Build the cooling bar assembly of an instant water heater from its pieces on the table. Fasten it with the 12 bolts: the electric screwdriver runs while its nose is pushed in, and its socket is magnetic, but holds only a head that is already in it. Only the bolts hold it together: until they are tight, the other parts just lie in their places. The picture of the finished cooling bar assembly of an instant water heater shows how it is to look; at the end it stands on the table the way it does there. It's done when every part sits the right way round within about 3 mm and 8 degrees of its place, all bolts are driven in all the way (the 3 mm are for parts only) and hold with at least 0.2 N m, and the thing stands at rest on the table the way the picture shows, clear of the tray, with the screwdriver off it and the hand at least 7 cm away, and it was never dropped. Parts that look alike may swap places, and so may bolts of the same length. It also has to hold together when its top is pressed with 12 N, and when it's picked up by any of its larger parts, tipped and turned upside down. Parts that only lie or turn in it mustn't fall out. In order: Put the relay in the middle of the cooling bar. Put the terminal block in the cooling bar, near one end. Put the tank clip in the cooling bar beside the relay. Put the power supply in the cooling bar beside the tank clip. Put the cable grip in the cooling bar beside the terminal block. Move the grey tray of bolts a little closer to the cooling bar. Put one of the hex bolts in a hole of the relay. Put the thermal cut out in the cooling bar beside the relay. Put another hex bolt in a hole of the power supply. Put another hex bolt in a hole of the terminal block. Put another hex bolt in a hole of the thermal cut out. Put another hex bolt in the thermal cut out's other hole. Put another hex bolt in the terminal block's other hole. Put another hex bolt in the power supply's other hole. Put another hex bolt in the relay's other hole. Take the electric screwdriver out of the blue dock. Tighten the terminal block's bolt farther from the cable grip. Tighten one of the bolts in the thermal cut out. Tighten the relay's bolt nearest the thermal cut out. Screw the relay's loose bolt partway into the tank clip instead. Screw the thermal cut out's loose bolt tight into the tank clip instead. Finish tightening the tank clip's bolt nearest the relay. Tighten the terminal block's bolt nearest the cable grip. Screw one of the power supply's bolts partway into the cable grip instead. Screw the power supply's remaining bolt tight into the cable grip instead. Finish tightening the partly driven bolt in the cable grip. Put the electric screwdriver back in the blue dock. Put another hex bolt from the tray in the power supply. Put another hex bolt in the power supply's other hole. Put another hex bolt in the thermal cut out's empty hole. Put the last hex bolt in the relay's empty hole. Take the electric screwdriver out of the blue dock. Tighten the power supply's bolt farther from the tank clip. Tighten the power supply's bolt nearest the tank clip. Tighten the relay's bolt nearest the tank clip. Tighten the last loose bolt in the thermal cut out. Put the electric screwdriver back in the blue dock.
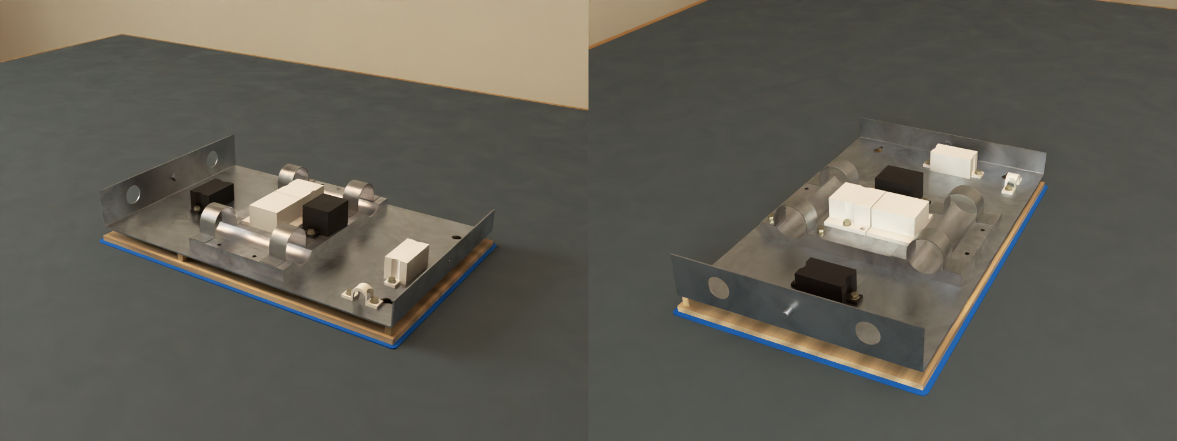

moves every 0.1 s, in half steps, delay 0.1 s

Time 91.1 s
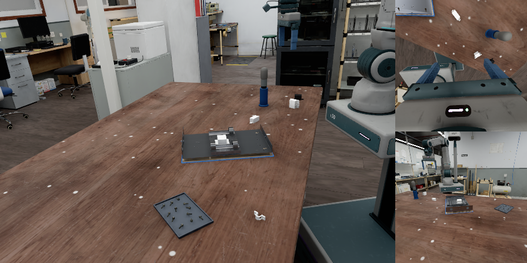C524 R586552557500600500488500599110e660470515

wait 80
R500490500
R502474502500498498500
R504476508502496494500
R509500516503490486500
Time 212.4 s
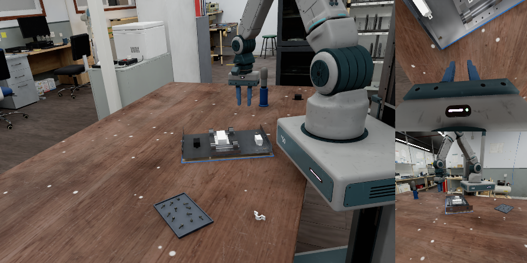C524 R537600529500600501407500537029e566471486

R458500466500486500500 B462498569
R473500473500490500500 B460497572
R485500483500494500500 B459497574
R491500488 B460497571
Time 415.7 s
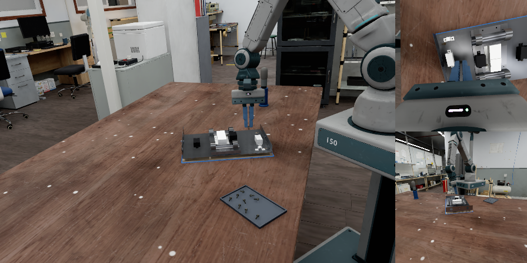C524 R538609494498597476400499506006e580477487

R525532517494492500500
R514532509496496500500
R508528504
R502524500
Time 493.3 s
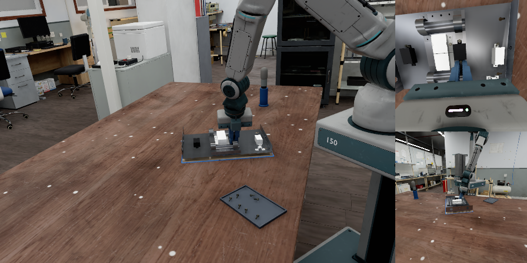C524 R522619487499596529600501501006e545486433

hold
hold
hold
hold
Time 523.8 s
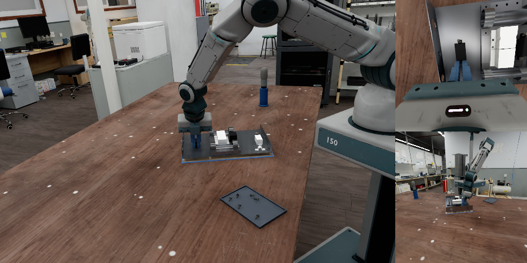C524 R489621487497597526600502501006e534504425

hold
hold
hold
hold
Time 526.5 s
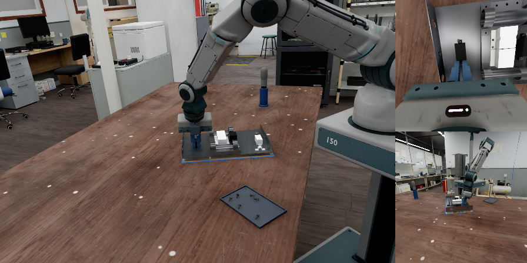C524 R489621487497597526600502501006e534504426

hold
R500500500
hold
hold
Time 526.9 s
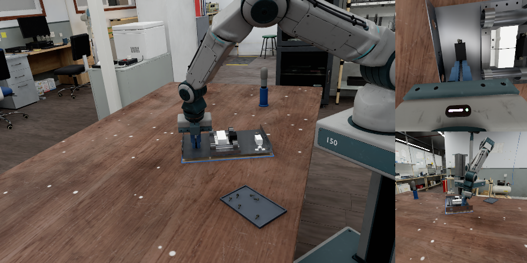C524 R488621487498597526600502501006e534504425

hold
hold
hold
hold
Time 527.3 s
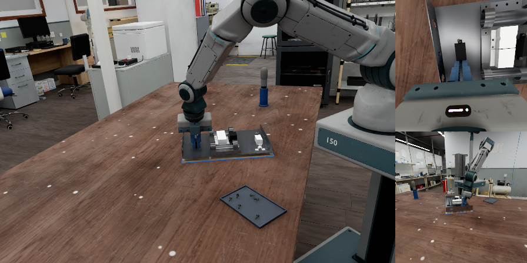C524 R489621487498597526600502501006e534504426

hold
R500496500
R500490498
R500488496
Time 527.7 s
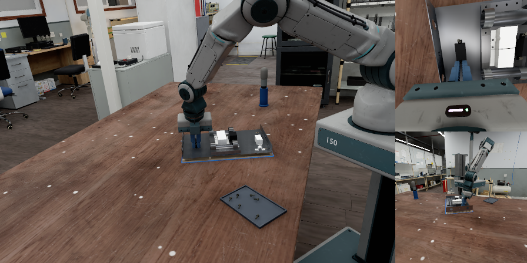C524 R489621487498597526600502501006e534504426

R502488496
hold
hold
R500500498
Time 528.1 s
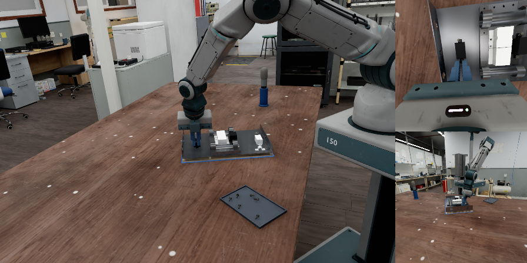C524 R489619486498597526600502501006e535502425

hold
hold
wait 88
R502498498
R505490488494498498500
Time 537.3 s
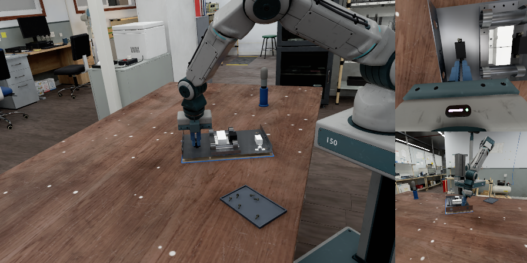C524 R489619486498597526600502501006e535502425

R513482473488494499500
R522486457478490497500
R529496443470488495500
R531502434466486496500
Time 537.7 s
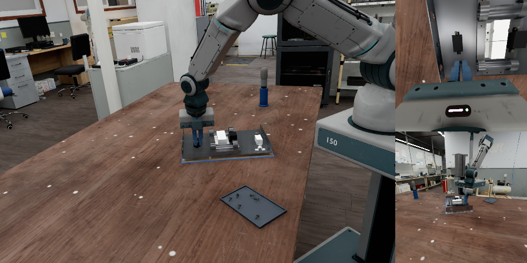C524 R491616480498599517600501505006e538497427

R531502430464486496500
R531500428466486494500
R531498428465486490500
R531500426465484488500
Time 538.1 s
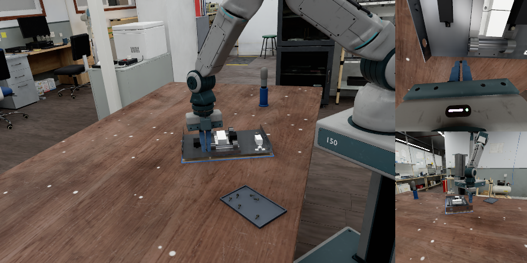C524 R498616466501600492599500515006e542490436

R531502430467484486500
R531502430467486486500
R531502428467486488500
R531502428465486488500
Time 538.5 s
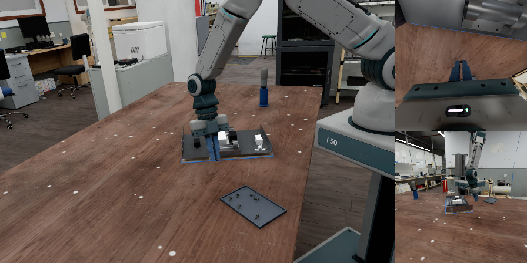C524 R505617451513594470596495526006e542491441

R531500428465488488500
R531500430465488490500
R533500430465488490500
R535502428465488490500
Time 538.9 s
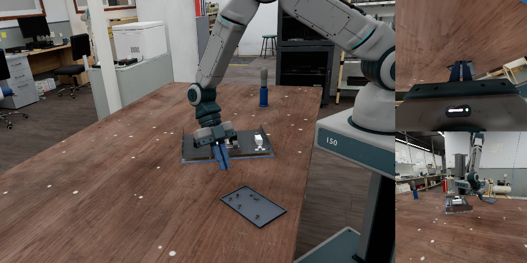C524 R511617436524583450593495537006e540494445

R532502424465488490500
R538500418465488490500
R540498416467488490500
R540500420473490487500
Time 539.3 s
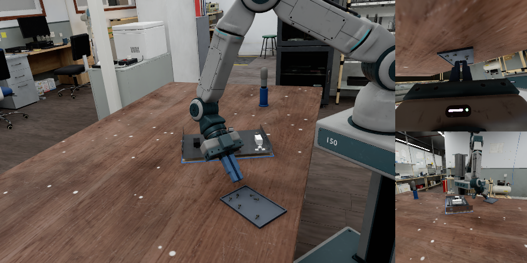C524 R519617420535566433589499546006e536500448

R535502430477492487500
R526506449484492491500
R518510465490494494500
R509514478494498498500
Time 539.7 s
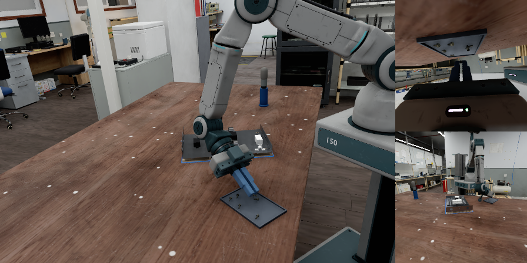C524 R526617405545551427585500552006e533506447

R505516488496500498500
R502516494
R500516496
R500516498
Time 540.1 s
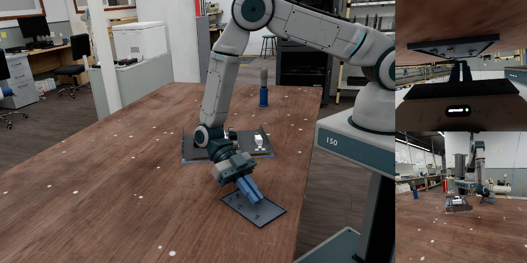C524 R528621402547547425585500553006e531510446

R500514500
hold
hold
hold
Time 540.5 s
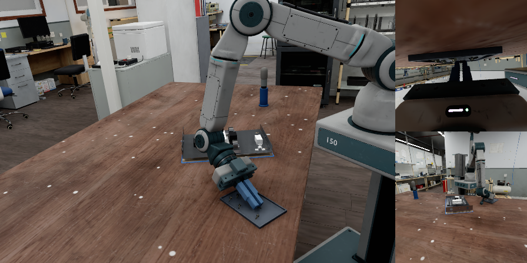C524 R527623402547547425585500553006e530513446

hold
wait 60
R500500500500500500506
hold
hold
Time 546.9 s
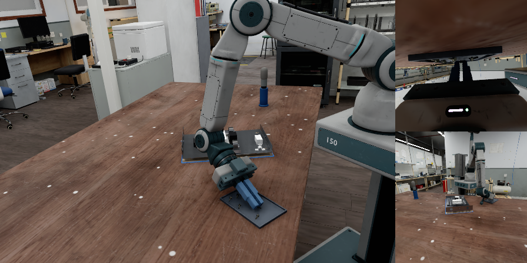C524 R527623402547548425585500553012e530513446

hold
R500496500
R498486500500508500500
R494480502500518500500
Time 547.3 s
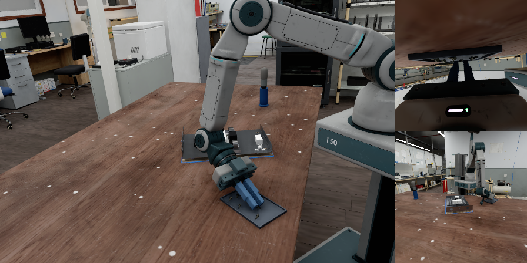C524 R527623401546548425585500553012e530512446

R490484504500526500500
R486490505502532500500
R486492503504536500500
R484492503504538502500e515476521
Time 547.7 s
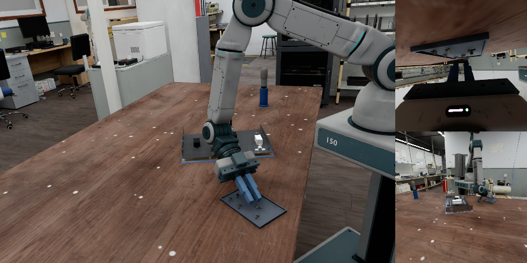C524 R525620402530548418594499534012e532508451

R484492505504538502500
R484492505502538502500
R486492505500536502500
R486492505498536500500
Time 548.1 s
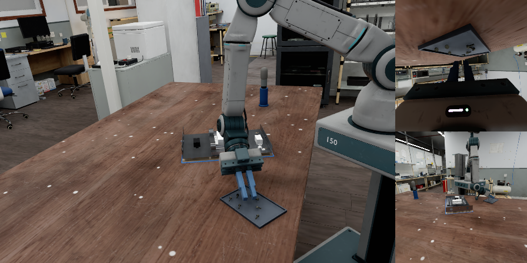C524 R522618403506550414600500507012e536503456

R484492503496536500500
R484492505496536500500
R480490507496538500500
R480494505496534502500
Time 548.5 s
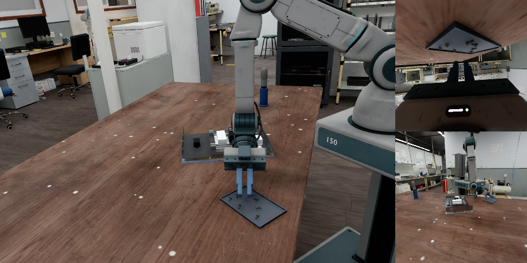C524 R518616404483548414598500481012e539501462

R484512505498524502500
R490528502500514500500
R496528502
R500520500500502500500
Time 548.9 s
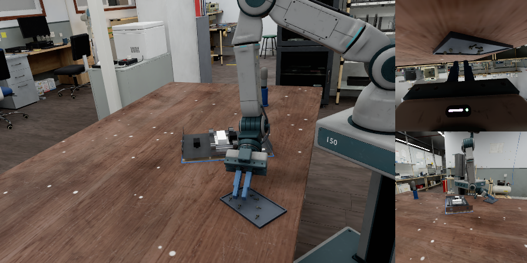C524 R516619405469547417594500465012e538504466

R500510500
hold
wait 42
R500504500500498500500
R500510502500496500500
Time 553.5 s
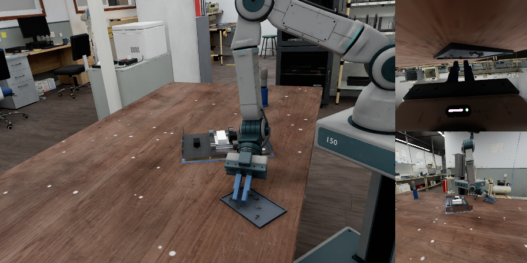C524 R516621405469547417594500465012e537507466

R500512502
R500508500
R500506498
R500504500
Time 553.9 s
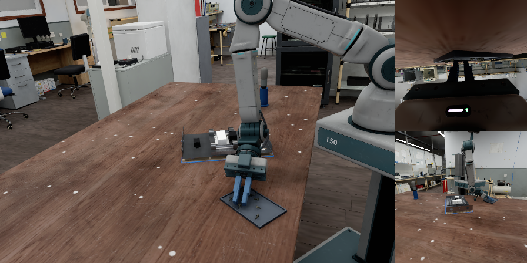C524 R516623405471547417594500467012e536509466

R500502500
R500502500
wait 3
R500502500500500500500
R500502500500500500497
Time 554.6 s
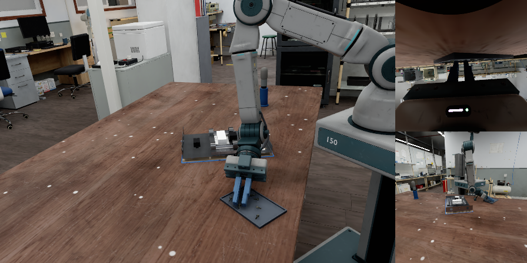C524 R516624405471547417594500467012e536509466

hold
R500502500500500500497
hold
hold
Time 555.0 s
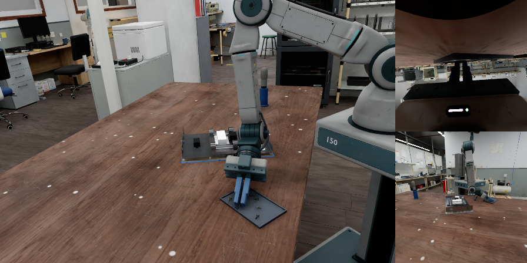C524 R516624405470546416594500467006e536510466

hold
R500496500
R502482500
R502474500
R500476500
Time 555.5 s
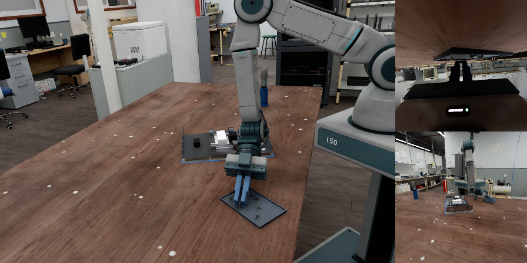C524 R516621405471547417594500467006e536508466

R500484498
hold
hold
hold
